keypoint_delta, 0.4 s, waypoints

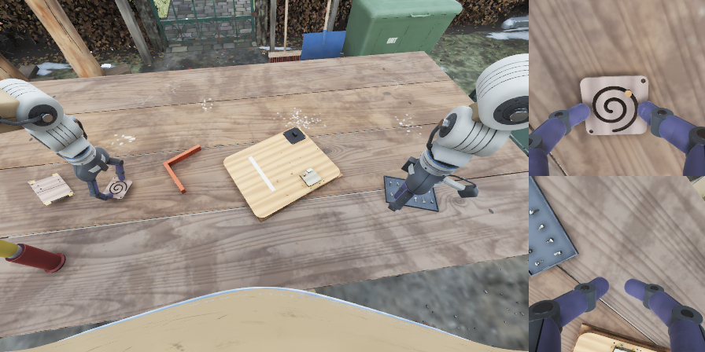R 325 491 248, 0 100 0, -64 0 -77, 14, tips 0 -16 146, 0 15 147. L -443 573 337, -5 100 4, 25 -2 97, 45, tips 0 28 145, 0 -34 146. Base. Head 0 57. Camera 608, 0 84 54, 100 0 0

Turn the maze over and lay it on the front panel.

R500500500i500499500 L538453496497501486505500514t500474490i500542483 B500500500
